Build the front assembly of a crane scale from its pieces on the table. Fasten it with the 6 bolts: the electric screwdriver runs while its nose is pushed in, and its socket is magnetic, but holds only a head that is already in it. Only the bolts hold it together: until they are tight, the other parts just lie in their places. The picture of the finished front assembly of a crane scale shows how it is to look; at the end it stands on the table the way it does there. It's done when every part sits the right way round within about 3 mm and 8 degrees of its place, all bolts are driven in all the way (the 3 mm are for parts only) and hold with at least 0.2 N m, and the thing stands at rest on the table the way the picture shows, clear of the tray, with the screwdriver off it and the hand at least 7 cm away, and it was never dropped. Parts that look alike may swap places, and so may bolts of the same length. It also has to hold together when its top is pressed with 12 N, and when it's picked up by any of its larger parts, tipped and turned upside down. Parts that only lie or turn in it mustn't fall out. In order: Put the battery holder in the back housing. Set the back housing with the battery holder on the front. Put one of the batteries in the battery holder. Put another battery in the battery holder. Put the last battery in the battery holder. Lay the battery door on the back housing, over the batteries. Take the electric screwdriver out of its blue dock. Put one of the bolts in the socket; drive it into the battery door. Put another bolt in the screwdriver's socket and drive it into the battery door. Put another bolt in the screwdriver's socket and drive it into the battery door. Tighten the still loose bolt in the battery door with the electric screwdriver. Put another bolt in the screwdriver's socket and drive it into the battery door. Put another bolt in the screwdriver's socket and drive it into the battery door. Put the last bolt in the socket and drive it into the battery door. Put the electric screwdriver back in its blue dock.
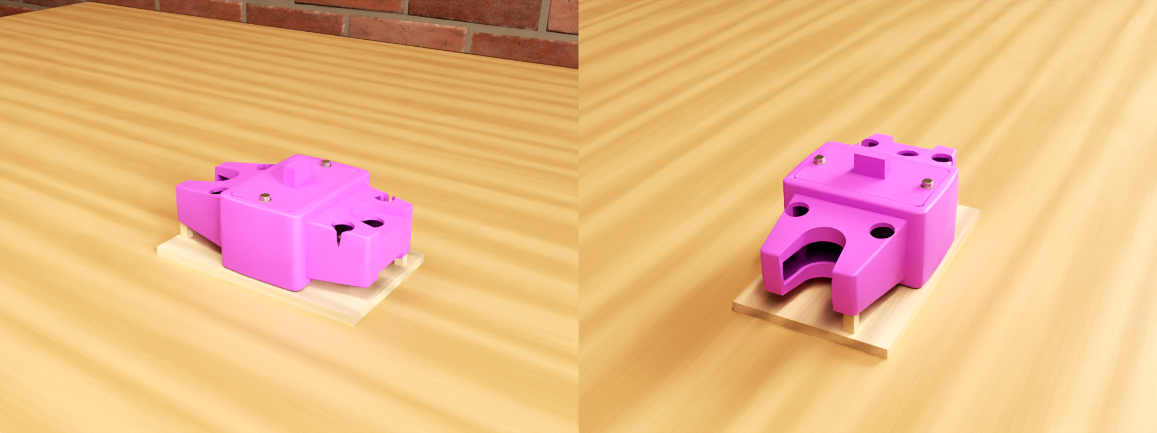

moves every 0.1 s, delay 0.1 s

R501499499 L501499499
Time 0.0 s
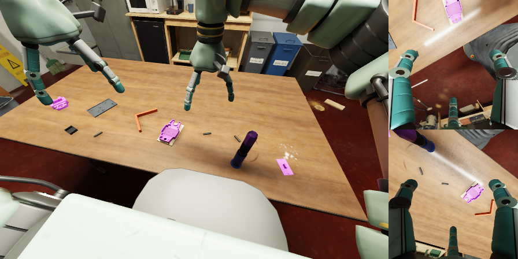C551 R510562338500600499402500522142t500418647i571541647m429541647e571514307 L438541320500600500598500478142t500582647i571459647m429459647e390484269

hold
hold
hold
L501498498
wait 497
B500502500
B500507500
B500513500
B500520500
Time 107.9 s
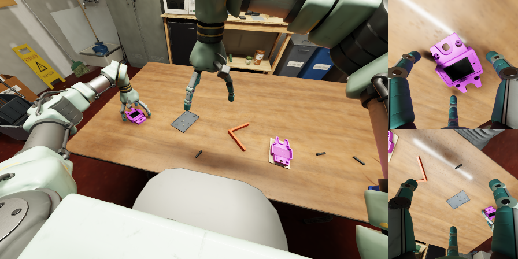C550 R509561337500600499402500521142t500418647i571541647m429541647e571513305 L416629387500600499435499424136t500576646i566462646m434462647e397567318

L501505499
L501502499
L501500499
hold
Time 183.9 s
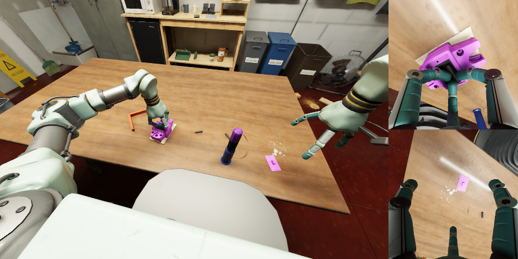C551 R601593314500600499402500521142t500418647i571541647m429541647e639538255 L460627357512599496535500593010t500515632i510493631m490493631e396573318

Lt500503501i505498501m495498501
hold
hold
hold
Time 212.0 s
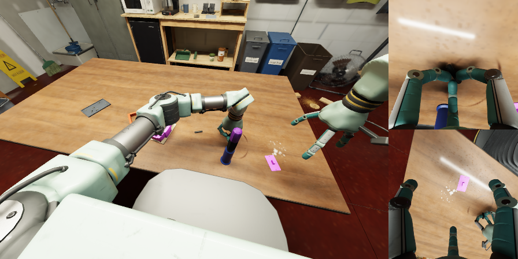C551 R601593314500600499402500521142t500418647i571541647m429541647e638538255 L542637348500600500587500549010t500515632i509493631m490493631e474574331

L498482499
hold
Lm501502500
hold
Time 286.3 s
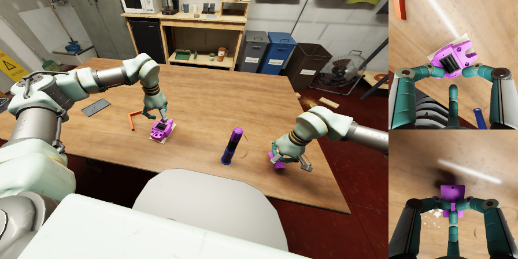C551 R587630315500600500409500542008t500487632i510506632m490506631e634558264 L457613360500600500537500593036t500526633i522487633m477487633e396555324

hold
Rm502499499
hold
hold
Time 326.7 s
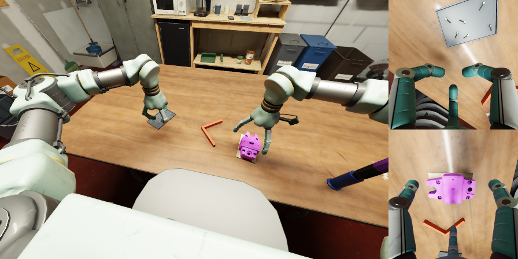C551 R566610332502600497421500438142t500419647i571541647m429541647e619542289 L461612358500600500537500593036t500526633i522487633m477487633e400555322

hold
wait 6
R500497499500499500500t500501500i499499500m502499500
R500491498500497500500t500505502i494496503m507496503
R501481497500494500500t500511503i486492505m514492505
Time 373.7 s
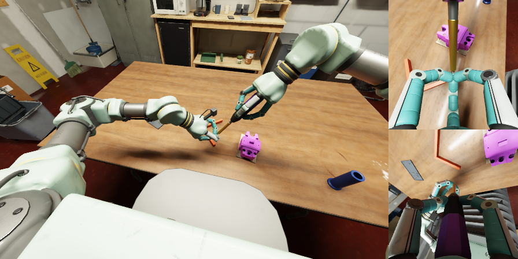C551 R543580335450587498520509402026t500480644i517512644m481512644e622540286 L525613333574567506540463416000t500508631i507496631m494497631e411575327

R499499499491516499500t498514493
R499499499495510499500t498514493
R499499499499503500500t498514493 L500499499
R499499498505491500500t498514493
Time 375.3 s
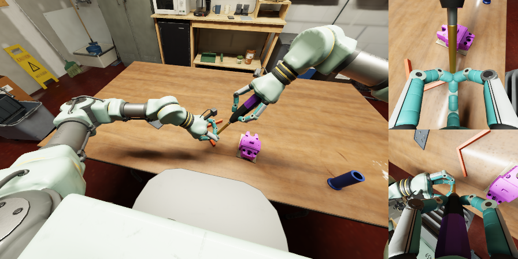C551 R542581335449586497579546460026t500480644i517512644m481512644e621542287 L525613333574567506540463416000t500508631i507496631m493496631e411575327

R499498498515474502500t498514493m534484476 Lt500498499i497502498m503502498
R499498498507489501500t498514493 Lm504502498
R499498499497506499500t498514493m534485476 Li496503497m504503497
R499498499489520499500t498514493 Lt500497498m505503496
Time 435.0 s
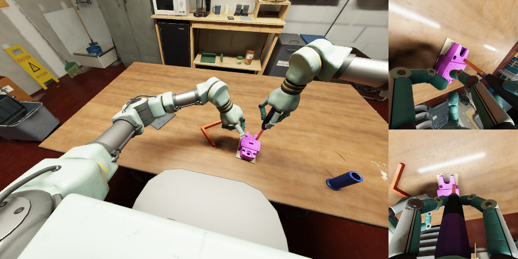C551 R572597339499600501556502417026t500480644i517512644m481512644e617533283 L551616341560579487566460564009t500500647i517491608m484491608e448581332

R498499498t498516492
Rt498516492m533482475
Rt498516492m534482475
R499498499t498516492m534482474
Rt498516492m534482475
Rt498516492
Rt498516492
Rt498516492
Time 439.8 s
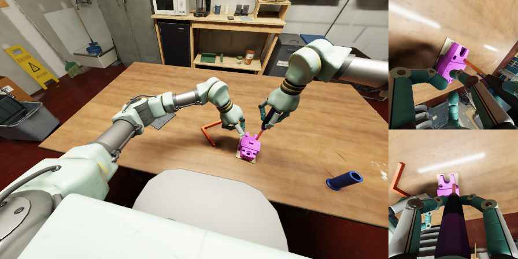C551 R572597339499600502556502417026t500480644i517511644m481512644e618533283 L551616341559579487566460564009t500500647i517491608m484491608e448581332

R498498499t498517492
Rt498516492
Rt498516492
R497498499t498517492
Rt498517491
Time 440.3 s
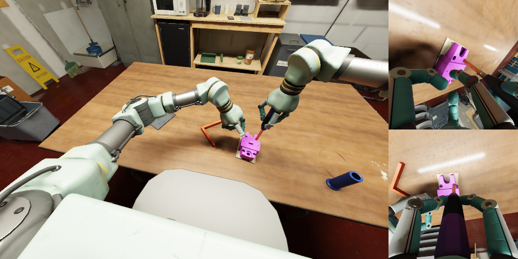C551 R572598339499600502556502417026t500480644i517511644m481512644e617533283 L551616341559579487566461564009t500500647i517491608m484491608e448581332

Rt498517491
Rt498516492m533482475
Rt498516492
R499499499t498516492
R500498499t498516491
Rt498516492
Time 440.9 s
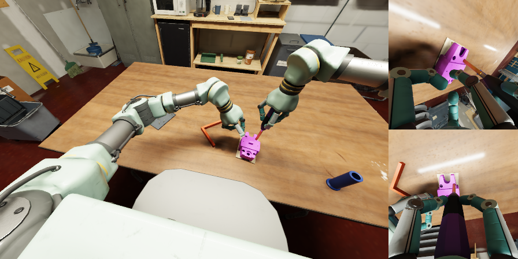C551 R571598339499600502556502417026t500480644i518511644m481512644e617533284 L551616341559579487566461564009t500500647i517491608m484491608e448581332

Rt498516492
Rt498516492
Rt498516492
Rt498516492
Rt498516492
Rt498516492
Rt498516492
Rt498516492
Rt498516491
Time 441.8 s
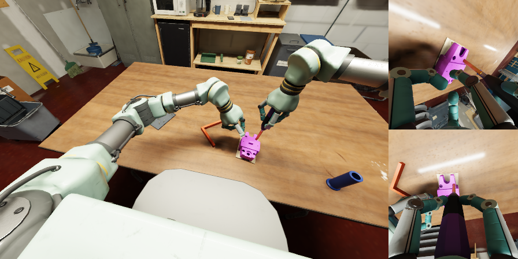C551 R572598339499600502556502417026t500480644i517511644m481512644e617533283 L551616341559579487566461564009t500500647i517491608m484491608e448581332

Rt498516491
Rt498516492
Rt498516492
Rt498516492
Rt498516492
Rt498516492
Rt498516492i472491483
Rt498516492
Rt498516492
Rt498516492
Rt498516492
Rt498516492
Rt498516492
Rt498516492
Rt498516492
Rt498516492
Rt498516492
Rt498516492
Rt498516492
Rt498516492
Rt498516492
Rt498516492
Rt498516492
Rt498516492
Rt498516492
Rt498516492
Rt498516492
Rt498516492
Rt498516492
Rt498516492
Rt498516492
Rt498516492
Rt498516492
Rt498516492
Rt498516492
Rt498516492
Rt498516492
Rt498516492
Rt498516492
Rt498516492
Rt498516492
Rt498516492
Rt498516492
Rt498516492
Rt498516492
Rt498516492
Rt498516492
Rt498516492
Rt498516492
Rt498516492
Rt498516492
Rt498516492
Rt498516492
Rt498516492m533481475
Rt498516492
Rt498516492
Rt498517491m533482475
Rt498517491
Rt498517491
Rt498516492
Rt498516492
Rt498516492
Rt498517492
Rt498517492
Rt498517491
Rt498517491
Rt498517491
Rt498517491
Rt498517491
Rt498517491
Rt498517491
Rt498517491
Rt498517491
Rt498517491
Rt498517491
Rt498517491
Rt498517491
Rt498517491
Rt498517491
Rt498517491
Rt498517491
Rt498517491
Rt498517491
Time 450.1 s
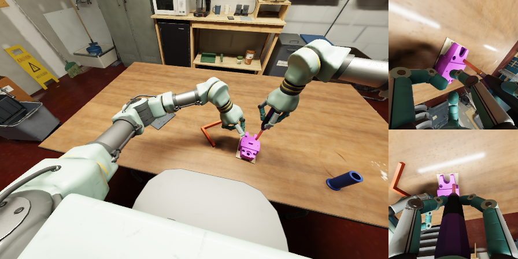C551 R572598339499600502556502417026t500480644i517511644m481512644e617533283 L551616341559579487566461564009t500500647i517491608m484491608e448581332

Rt498517491
Rt498517491
Rt498517491
Rt498517491
Rt498517491
Rt498517491
Rt498517491
Rt498517491
Rt498517491
Rt498517491
Rt498517491
Rt498517491
Rt498517491
Rt498517491
Rt498517491
Rt498517491
Rt498517491
Rt498517491
Rt498517491
Rt498516492i473491484m530484479
R499500499t498514493i475492485m528485481
R498501499t498512494i476494487m526486483
R498503499t498511495i477494488m525486485
R499505499t498511495i478495488m524487485
R499506499t498510495
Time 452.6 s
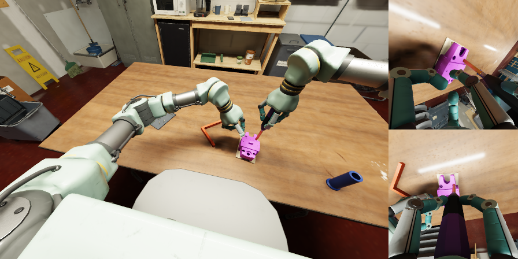C551 R572598339499600502556502417027t500480644i517512644m481512644e617534284 L551616341560579487566460564009t500500647i517491608m484491608e448581332

R499507499t499510495i478495489m523487486
R499507498t499510495i479495489
Rt499510496
Rt499509496i479495490m523488486
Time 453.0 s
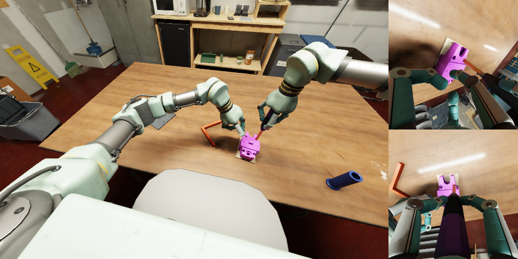C551 R572599339499600502556502417027t500480644i517512644m481512644e617534284 L551616341560579487566460564009t500500647i517491608m484491608e449581332

Rt499509496
Rt499509496
Rt499509496m524487486
Rt499509496i480495490
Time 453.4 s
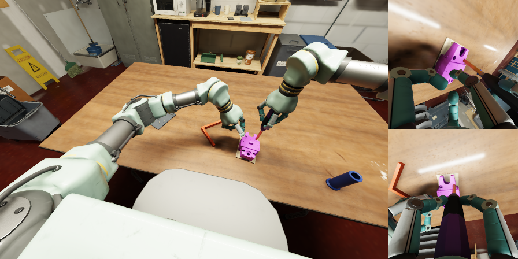C551 R576598339499600502555502417027t500480644i517512644m481512644e621533284 L555615342559579487567460563009t500500647i517491608m484491608e453579333

Rt499509496m524488486
Rt499509496
Rt499509496
Rt499509496
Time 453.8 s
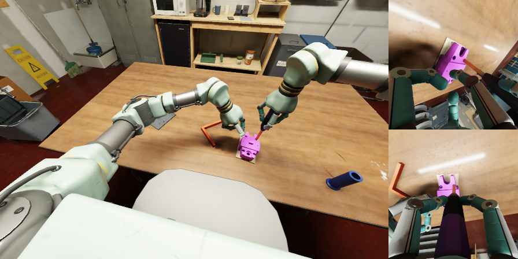C551 R572599339499600502556502417027t500480644i517512644m481512644e617534284 L551616342560579487566460564009t500500647i517491608m484491608e449581332

Rt499509496
Rt499509496
Rt499509496
Rt499509496i480494490
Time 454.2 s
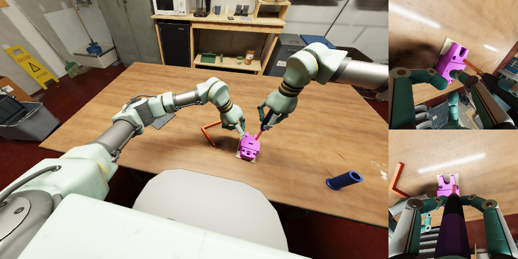C551 R572599339499600502556502417027t500480644i517512644m481512644e617534284 L551616341560579487566460564009t500500647i517491608m484491608e449581332

Rt499509496
R499502498t499509496
R499499499t499509496
R499497499t499509496m525487485
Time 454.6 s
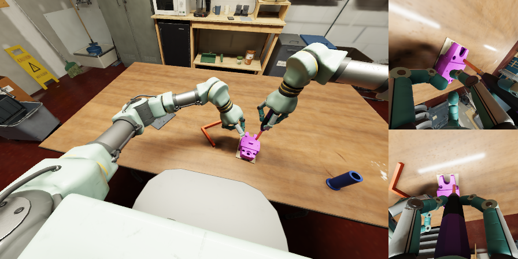C551 R572599339499600502556502417027t500480644i517512644m481512644e617535284 L551616341560579487566460564009t500500647i517491608m484491608e449581332

R499496499t499509496
R499496498t499509496
Rt499510496
Rt499510496
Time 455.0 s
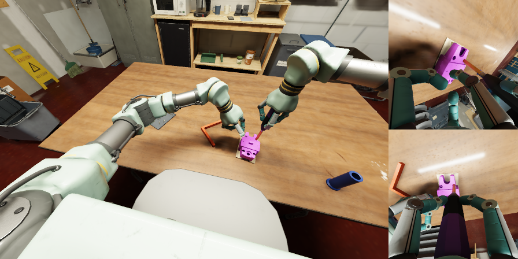C551 R572598339499600501556502417027t500479644i517512644m481512644e617534284 L551616341559579487566461564009t500500647i517491608m484491608e448581332

Rt499510495m526487484
R499498499t499510495
Rt499510495
Rt499510496m525487485
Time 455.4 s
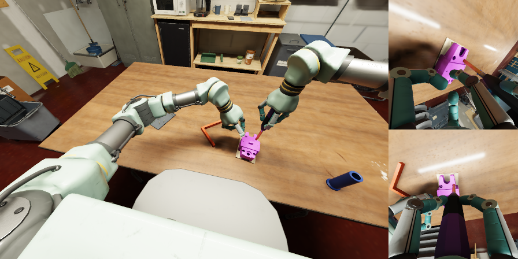C551 R572598339499600502556502417027t500479644i517512644m481512644e617534283 L551616341559579487566461564009t500500647i517491608m484491608e448580332

Rt499510496
Rt499510496
Rt499510495
Rt499510495m526487484
Rt499510495
Rt499510495m525487485
Rt499510495
Rt499510496
Rt499510495i480494490
Rt499510495
Rt499510495m526487484
Rt499510495
Rt499510496
Rt499510496m525488485
Rt499510496
Rt499510495m526487484
Rt498510495
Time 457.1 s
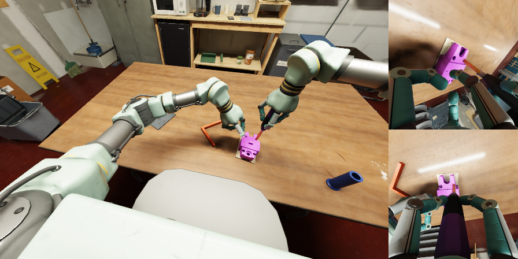C551 R572598339499600502556502417027t500479644i517512644m481512644e617534283 L551616341559579487566461564009t500500647i517491608m484491608e448581332

Rt498510495
Rt499510495m525488485
Rt499510495
Rt499510495
Rt499510495m526487484
Rt499510495
Rt499510495
Rt499510496m525488485
Rt499510496i480493490
Rt499510495m526487484
Rt498510495
Rt498511495
Rt499510495
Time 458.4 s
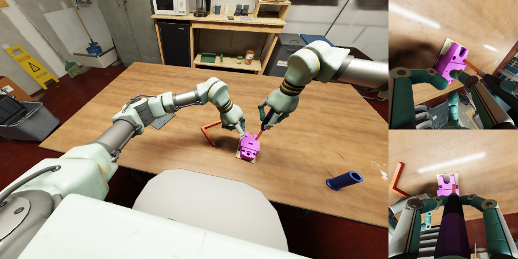C551 R572598339499600501556502417027t500479644i518512644m481512644e617534283 L551616341559579487566461564009t500500647i517491608m484491608e448581332

Rt499510495
Rt499510495
Rt499511495
Rt499511495
Rt499510495
Rt499510495
Rt499511495
Rt499511495
Rt499511495
Rt499510495
Rt499510495
Rt499511495
Rt499511495
Rt499511495
Rt499511495
Rt499511495
Rt499511495
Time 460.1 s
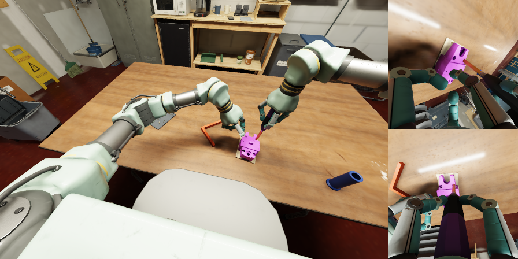C551 R572598339499600501556502417027t500479644i518512644m481512644e617534283 L551616341559579487566461564009t500500647i517491608m484491608e448581332

Rt499511495
Rt499511495
Rt499511495
Rt499511495
Rt499511495
Rt499511495
Rt499511495
Rt499511495
Rt499511495
Rt499511495
Rt499511495
Rt499511495
Rt499511495
Rt499511495
Rt499511495
Rt499511495
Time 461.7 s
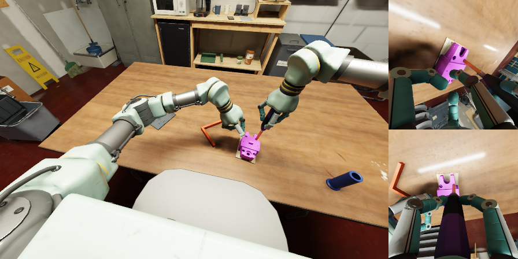C551 R572598339499600501556502417027t500479644i518512644m481512644e617534283 L551616341559579487566461564009t500500647i517491608m484491608e448581332

Rt499511495
Rt499511495
Rt499511495
Rt499511495
Rt499511495
Rt499511495
Rt499511495
Rt499511495
Rt499511495
Rt499511495
Rt499511495
Rt499511495
Rt499511495
Rt499511495
Rt499511495
Rt499511495
Rt499511495
Rt499511495
Rt499511495
Rt499511495
Rt499511495
Rt499511495
Rt499507497i484497493m517491491 L502500498
Rt499502499i490499496m512494494 L508503494
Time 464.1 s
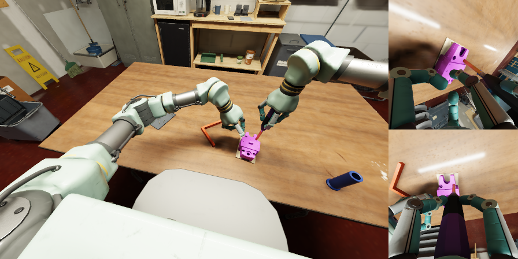C551 R572598339499600501556502417027t500479644i518512644m481512644e617534283 L551616341559579487566461564009t500500647i517491608m484491608e448581332

Rt499499500i494500498m508497497 L515506490
R499499498t500497501i498500499m505498498 L520509488
Rt500497501i500501500m503499499 L519510488
Rt500497501i501501501m501500500 L511511490
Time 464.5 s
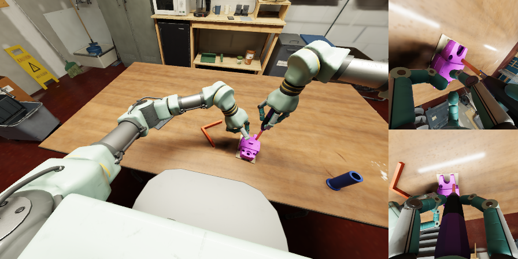C551 R572598339499600501556502417030t500477645i519512644m480512645e617534283 L557619338559579487566461564009t500500647i517491608m484491608e453582331

Ri502500501m499500501 L504509493
R498500499m498501501
Rm499500501 L499501499
R499498499 L499498499
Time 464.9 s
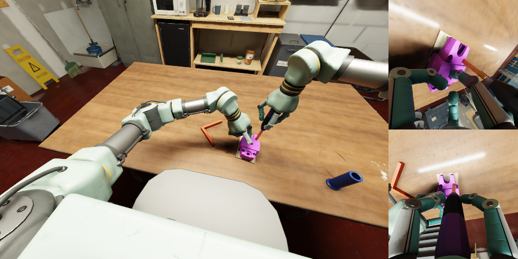C551 R572598339499600501556502417034t500474645i521512645m479513645e618534283 L559622336559579487566461564009t500500647i517491608m484491608e456584330

L499498499
hold
hold
hold
Rt500500501
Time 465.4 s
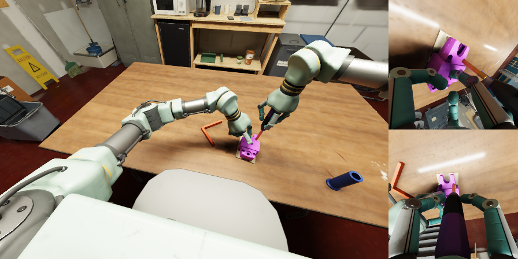C551 R572598339499600502556502417034t500474646i521512645m478512646e618534283 L559622336560579487566460564009t500500647i517491608m484491608e456584330

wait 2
R499499499 L499500499
R499500500 L498505499
R498501501 L497508499500499501500
L497506499
Ri500500501
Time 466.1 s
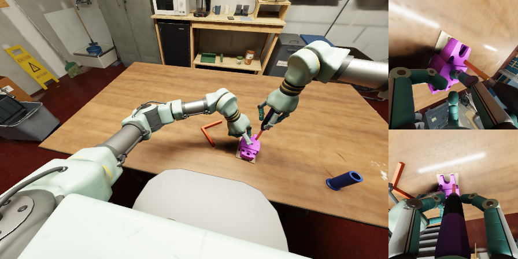C551 R572598339499600502556502417034t500474646i521512646m478513646e617534284 L559624336559580488566461564009t500500647i517491608m484491608e455585330

hold
hold
Rt500501500
L499502499
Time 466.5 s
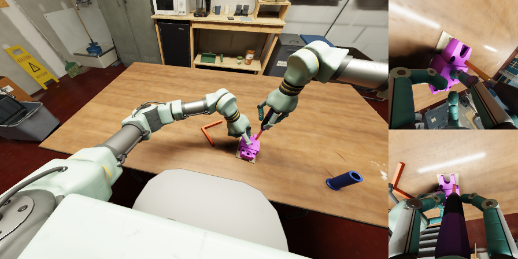C551 R572598339499600502556502417034t500474646i521512646m478513646e617534284 L559624336559580488566461564009t500500647i517491608m484491608e455585330

hold
Rm501499500
L499499499
Ri499499500 L500494499
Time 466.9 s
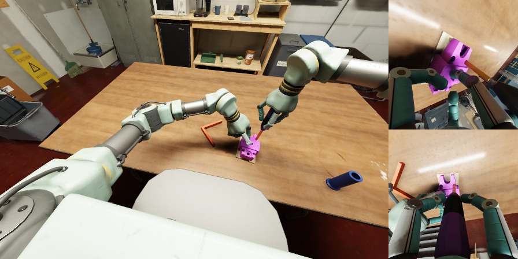C551 R572598339499600502556502417034t500475646i521512647m478512646e617534284 L559624337559580488566461564009t500500647i517491608m484491608e455585330

L500492500
Rt500501500 L500492500
L500496500
L500500499
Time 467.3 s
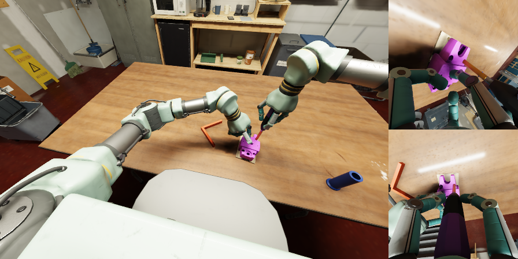C551 R571598339499600501556502417033t500476646i521512647m479512646e617534284 L559622337559580488566461564009t500500647i517491608m484491608e456584330

R499499499m501499500 L500503499
R499498499 L499505500
L499504500
hold
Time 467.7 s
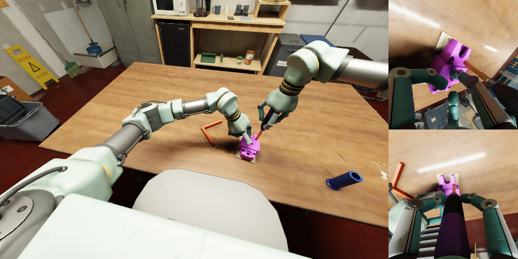C551 R571598339499600501556502417032t500476646i521512647m479512647e617534284 L559623337559580488566461564009t500499647i517491608m484491608e456585330

Rt500501500i498499499m502500499
hold
hold
hold
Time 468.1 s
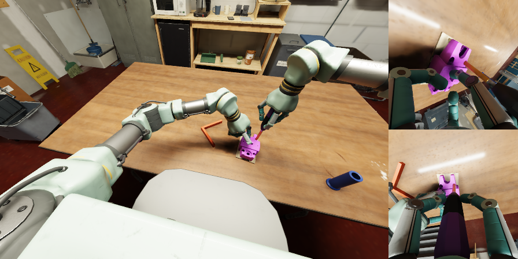C551 R572598339499600502556502417032t500476647i521512646m479512646e617534284 L559624337559580488566461564009t500500647i517491608m484491608e456585330

hold
hold
hold
Rm501499500 L499496499
